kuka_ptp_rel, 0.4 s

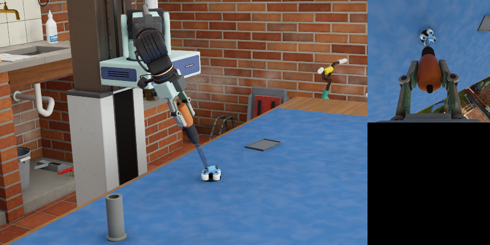R joints 52 90 135 134 22 -103 -49, 536 -480 967, 15 41 -90, -4 91 41, 37. Torso joints 677. Base. Camera 1467 -1854 1379, -55 80 -25, 83 55 -4

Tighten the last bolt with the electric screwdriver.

PTP_REL {A1 -8.99, A2 2.55, A3 -40.9, A4 -41.0, A5 -11.51, A6 10.70, A7 7.18}
GRIP(19.8)
